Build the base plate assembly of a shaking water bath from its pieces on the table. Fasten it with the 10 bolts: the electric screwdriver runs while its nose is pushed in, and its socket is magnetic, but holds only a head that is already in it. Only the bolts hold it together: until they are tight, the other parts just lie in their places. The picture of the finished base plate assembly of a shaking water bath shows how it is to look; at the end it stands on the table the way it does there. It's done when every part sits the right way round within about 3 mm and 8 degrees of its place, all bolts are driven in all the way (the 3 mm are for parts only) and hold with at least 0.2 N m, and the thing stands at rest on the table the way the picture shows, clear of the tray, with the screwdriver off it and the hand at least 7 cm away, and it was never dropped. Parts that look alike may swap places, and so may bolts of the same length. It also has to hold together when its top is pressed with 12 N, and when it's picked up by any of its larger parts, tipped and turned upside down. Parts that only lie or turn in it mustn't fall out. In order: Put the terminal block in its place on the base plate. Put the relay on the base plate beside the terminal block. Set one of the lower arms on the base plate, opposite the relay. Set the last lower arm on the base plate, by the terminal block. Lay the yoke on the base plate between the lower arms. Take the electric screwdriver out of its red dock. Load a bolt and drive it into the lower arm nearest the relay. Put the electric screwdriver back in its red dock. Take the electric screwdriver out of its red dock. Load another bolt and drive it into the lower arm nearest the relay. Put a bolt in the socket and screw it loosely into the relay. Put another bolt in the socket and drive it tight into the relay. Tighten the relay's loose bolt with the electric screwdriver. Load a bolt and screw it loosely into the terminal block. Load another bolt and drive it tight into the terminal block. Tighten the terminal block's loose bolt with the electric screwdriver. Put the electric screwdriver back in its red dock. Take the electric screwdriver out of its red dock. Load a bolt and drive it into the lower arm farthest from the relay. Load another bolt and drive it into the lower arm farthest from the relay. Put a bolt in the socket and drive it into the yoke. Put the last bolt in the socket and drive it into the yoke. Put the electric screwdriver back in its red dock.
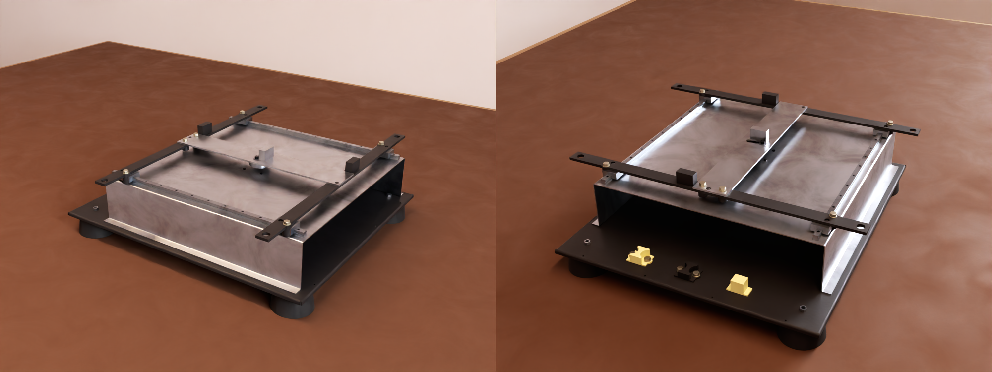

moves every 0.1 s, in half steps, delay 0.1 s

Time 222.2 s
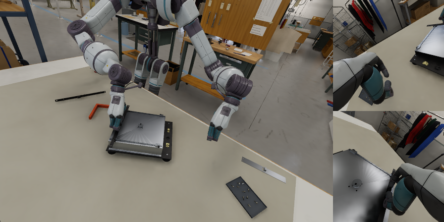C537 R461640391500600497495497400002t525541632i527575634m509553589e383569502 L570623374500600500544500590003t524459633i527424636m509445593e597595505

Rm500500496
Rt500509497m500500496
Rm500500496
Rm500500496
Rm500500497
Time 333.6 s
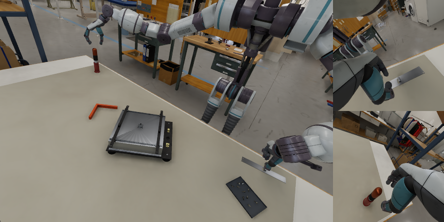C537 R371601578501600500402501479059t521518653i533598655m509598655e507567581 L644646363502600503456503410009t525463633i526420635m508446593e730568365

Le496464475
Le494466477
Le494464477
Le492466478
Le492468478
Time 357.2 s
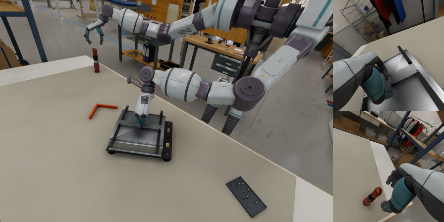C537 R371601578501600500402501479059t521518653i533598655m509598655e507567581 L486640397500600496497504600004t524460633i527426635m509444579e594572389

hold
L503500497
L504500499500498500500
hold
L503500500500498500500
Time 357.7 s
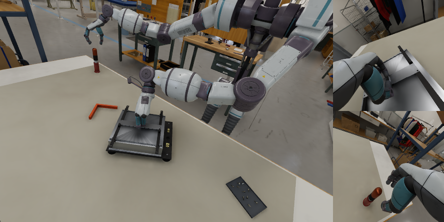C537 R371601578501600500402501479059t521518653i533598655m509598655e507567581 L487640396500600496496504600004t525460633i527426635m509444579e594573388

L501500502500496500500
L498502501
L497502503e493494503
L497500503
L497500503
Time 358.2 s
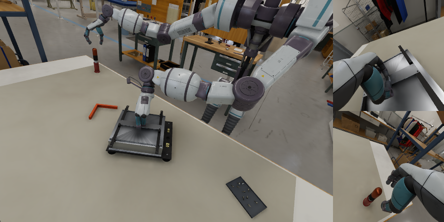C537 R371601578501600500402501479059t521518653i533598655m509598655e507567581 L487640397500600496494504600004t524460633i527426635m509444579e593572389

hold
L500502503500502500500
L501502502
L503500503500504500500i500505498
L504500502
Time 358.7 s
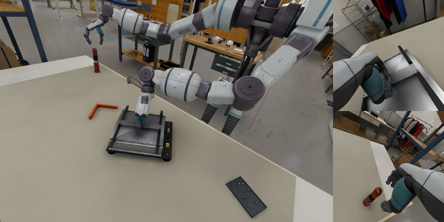C537 R371601578501600500402501479059t521518653i533598655m509598655e507567581 L486640397500600496495504600003t524459633i527427635m509444579e593572389

Li501505498
L503502500500502500500
hold
L500502500500498500500t499496498
L499502498
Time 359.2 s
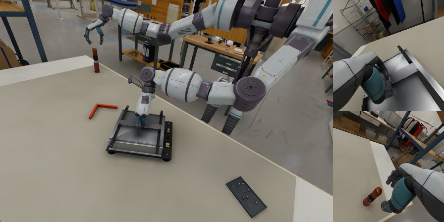C537 R371601578501600500402501479059t521518653i533598655m509598655e507567581 L487640397499600496497504600003t525459633i527427635m509444579e594572388

L499502498500498500500
L499502498i500505498
hold
L499502496
hold
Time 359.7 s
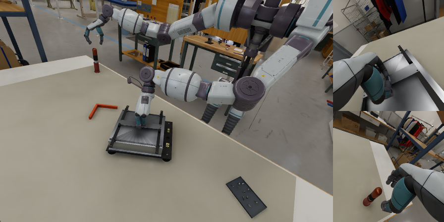C537 R371601578501600500402501479059t521518653i533598655m509598655e507567581 L487640397500600496496504600003t524459632i527427635m509444579e594572389

L499502496
L500502497
L500502500
hold
L501502502
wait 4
Lt500497499i500503499
Lt500499500i500501500
Lt500501500i500499500
hold
Lt500502500i500498500
L500502500t500502500
Lt500505500i499495500
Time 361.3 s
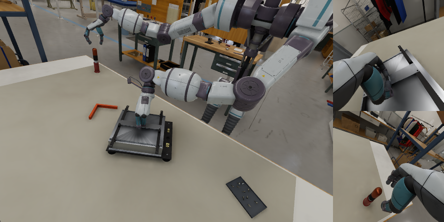C537 R371601578501600500402501479059t521518653i533598655m509598655e507567581 L487640397500600496496504600004t524460632i527426634m509444579e594572389

Lt500505500
Lt500505500i499495500
Li499497501
Lt500503501i499497501m500501507
Lt500501501i500499501m500502514
Lt500497500i500502500m500501511
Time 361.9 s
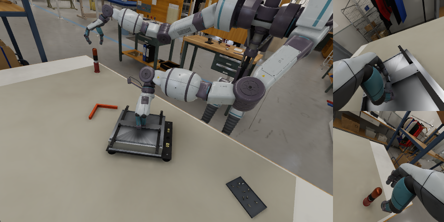C537 R371601578501600500402501479059t521518653i533598655m509598655e507567581 L487640397500600496496504600013t524466632i526421634m509444579e594572389

Lt501493498i501506498m500500503
L498502501t501490497i501509496m500500496
L498502501t500500501i499497501m500500503
hold
Lt500504503i499494503
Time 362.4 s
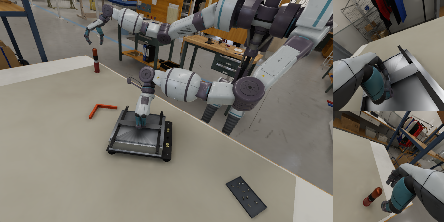C537 R371601578501600500402501479059t521518653i533598655m509598655e507567581 L487640397500600496496504600004t524460631i527425633m509446588e594572389

Li499496502
Lt500503502
hold
hold
hold
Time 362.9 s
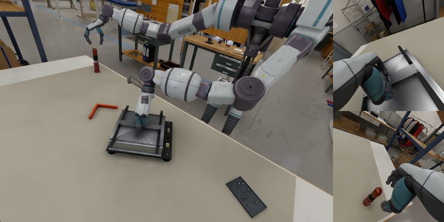C537 R371601578501600500402501479059t521518653i533598655m509598655e507567581 L486640397499600496496504600010t524463633i526419636m509446593e594572389

Lt500502501
Lt500497500i501504500
Lt500496500i501505500
Li500501499
Lt500502500i500501499
Lt500500499i500503498m500500499
Lt501499499i501506498m500501496
Lt501496499i501507498
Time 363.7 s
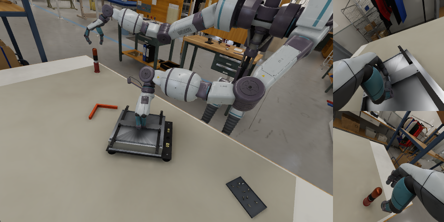C537 R371601578501600500402501479059t521518653i533598655m509598655e507567581 L487640397499600496496504600008t524461633i526420635m509446593e594572389

Li501506498m500500496
Lm500500496
Lm500500496
Lt500497499i501503499m500500496
L498498501i501503500m500500496
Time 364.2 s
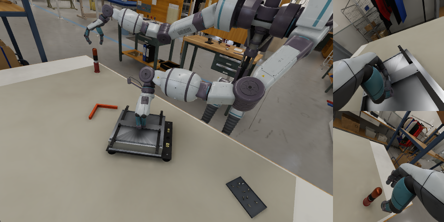C537 R371601578501600500402501479059t521518653i533598655m509598655e507567581 L487640397500600496496504600003t525458632i527425634m509446586e594572389

L501498502m500500496
L501500504t500497499i500504499m500500496
Li500505498m500499497
L499502506502502499500m500499498
L498502504t500497500i501505499m500498498
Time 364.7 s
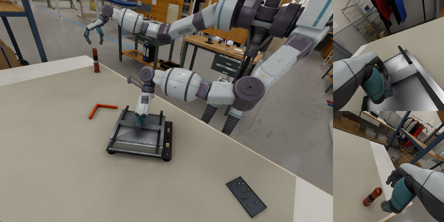C537 R371601578501600500402501479059t521518653i533598655m509598655e507566581 L486640397499600496496504600001t524457631i527425634m509446580e594572389

hold
L500504503
L501506502500496500500i501506498
L504504502500494500500
L507504502500494500500
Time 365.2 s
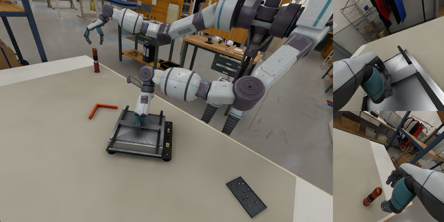C537 R371601578501600500402501479059t521518653i533598655m509598655e507567581 L486639397500600497495503600002t524456632i527425635m509444579e593572389

L507504502t501497499
L506504501
hold
L500504500
L497502500497504500500
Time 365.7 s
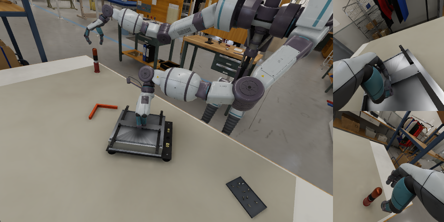C537 R371601578501600500402501479059t521518653i533598655m509598655e507567581 L487640397500600497493503600002t525457632i527425635m509444579e593573389

L494502499499506498500
L494502499500506500500t500496499
L493502498500506500500
L494504499500506500500
L496504498t502496499
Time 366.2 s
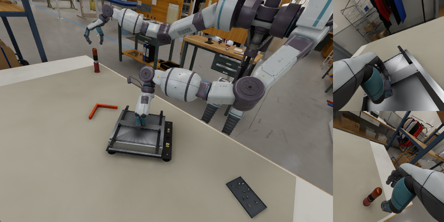C537 R371601578501600500402501479059t521518653i533598655m509598655e507567581 L486640397500600496497504600002t523457632i527425635m509444579e594572389

L500504497
L503504497
L503504497
L505504496500496500500
L504504499500494500500
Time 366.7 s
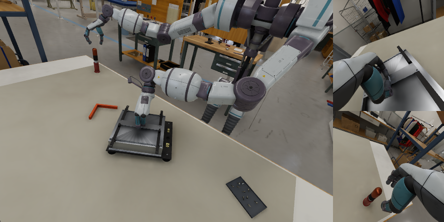C537 R371601578501600500402501479059t521518653i533598655m509598655e507567581 L486639397500600496499504600002t524457632i527425635m509444579e594572388

L503504500500494500500e494496502
L500504500500494500500
L497504500500494500500
L496504501
L496504501
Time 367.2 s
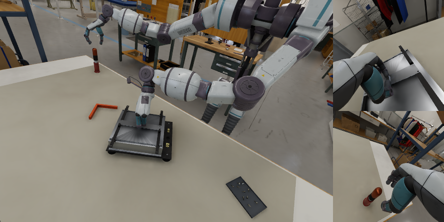C537 R371601578501600500402501479059t521518653i533598655m509598655e507567581 L487639397499600496493504600002t524457632i527426635m509444579e593572389

L496504501
Li501505498
L497504503500502500500
L500504503500506500500
L503504503500506497500t501496499
L505502503500506497500
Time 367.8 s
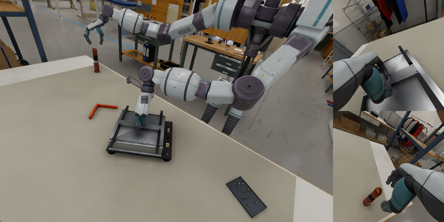C537 R371601578501600500402501479059t521518653i533598655m509598655e507567581 L486640397499600496495504600002t524457632i527425635m509444579e593572389

L505502503500506500500
hold
L504506502
L500504500500498500500
L499504498500496500500
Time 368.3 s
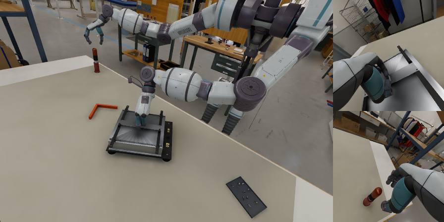C537 R371601578501600500402501479059t521518653i533598655m509598655e507567581 L487640397500600496498504600001t525456632i527425635m509444579e594572388

L499506498500496500500
hold
L500506497
L499506496
hold
L499506496
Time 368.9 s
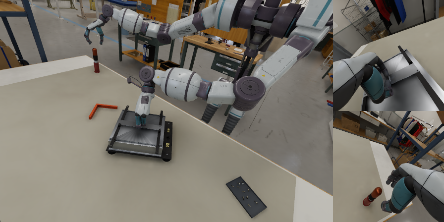C537 R371601578501600500402501479059t521518653i533598655m509598655e507567581 L487639397500600496496504600002t524457632i527426635m509444579e594572389

hold
L500506497
L500506500
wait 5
Lt500497499i500504498
Lt500499500i500502500
Lt500501500i500499500
hold
Lt500502500
Li500499500
Lt500505501i500497500
Lt500506502i500496500
Lt500506502
Lt500502501i499497501
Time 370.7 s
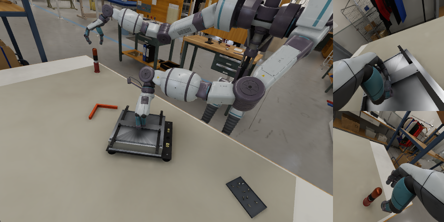C537 R371601578501600500402501479059t521518653i533598655m509598655e507567581 L487640397500600496496504600007t524461632i527423635m509444579e594572389

hold
Lt500499500
Li500498500
hold
Li500498501
Li500499501
hold
Li500500501
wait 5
Li500500501
hold
L498494501
L501482502
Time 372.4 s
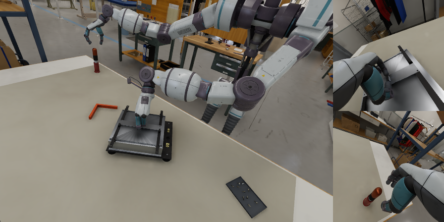C537 R371601578501600500402501479059t521518653i533598655m509598655e507567581 L487640397500600496496504600009t524462633i527421635m509444579e594572389

L505466503m500501503e497474480
L509456505t500501500i499500499m500502508e495460471
L516452507m500502509
L522458511m500501509e505482478
L519468511t500501501m500500506
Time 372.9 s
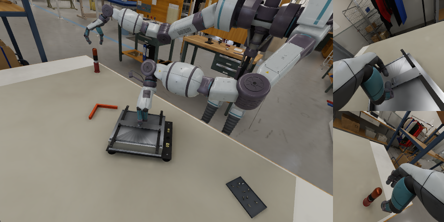C537 R371601578501600500402501479059t521518653i533598655m509598655e507566581 L489631398499600496496504600009t524462633i526421635m509446585e594566384

L511476507m500499504e499480486
L505490503m500499503
hold
hold
hold
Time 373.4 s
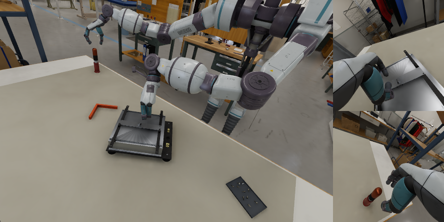C537 R371601578501600500402501479059t521518653i533598655m509598655e507566581 L491625399500600496496504600010t524464633i526420635m509446593e594563380

hold
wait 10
L497504497
L491514495
L485526491500502500500
L478538489500506500500
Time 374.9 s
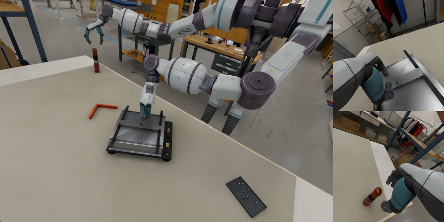C537 R371601578501600500402501479059t521518653i533598655m509598655e507566581 L491627399500600496496504600010t524464634i526420635m509445593e594563381

L478542489500506500500e492504512
L487540493500504500500
L493534495
L497524500
L500514500
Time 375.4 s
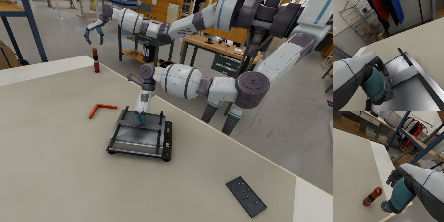C537 R371601578501600500402501479059t521518653i533598655m509598655e507567581 L486637396501600496500504600010t524464634i526420635m509445593e592565384

L500508500
L500508500
L498506501
L500504500
L500502500
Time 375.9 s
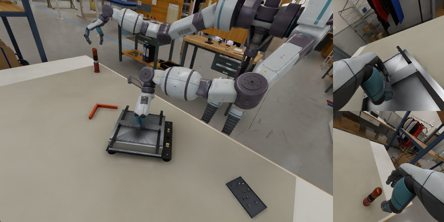C537 R371601578501600500402501479059t521518653i533598655m509598655e507567581 L486640396500600496500504600010t524463633i526420635m509445593e592567386

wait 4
Lt500496500i500504500
hold
Lt500496500i500505500
Lt500497500i500504500
Lt500501500i500501500
Lt500499499i500502499m500500498
Lt501497498i501504498m500501496
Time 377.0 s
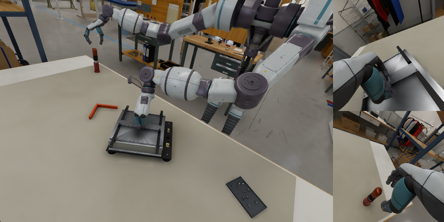C537 R371601578501600500402501479059t521518653i533598655m509598655e507567581 L486640396500600496500504600005t524460633i527425635m509445593e592567386

L500502500t501496498
Lt501494498i501505498m500500496
L499502498m500500496
L499502496m500500496
Lm500500496
L501502494i500504499m500500496
